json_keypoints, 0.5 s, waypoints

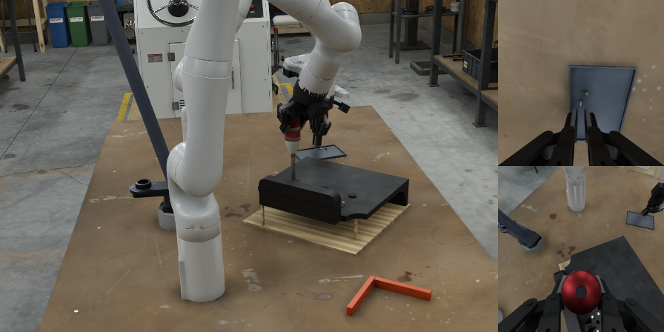R 296 -57 270, -27 50 -82, 88 47 0, 37. L 431 430 44, -12 -3 -99, 24 -97 0, 10. Camera 100 -1606 814, 5 92 -38, 100 -7 -4
{"right": {"points": [328.2, -117.4, 368.4, 270.4, -70.7, 270.0, 320.7, -43.7, 269.8]}, "left": {"points": [445.4, 433.5, 163.4, 434.9, 415.4, 44.3, 427.6, 444.5, 44.3]}}

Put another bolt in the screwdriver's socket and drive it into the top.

{"right": {"points": [326.6, -116.6, 364.5, 273.0, -67.6, 266.1, 314.9, -45.2, 265.9]}, "left": {"points": [445.5, 433.4, 163.4, 434.9, 415.4, 44.3, 427.7, 444.5, 44.3]}}
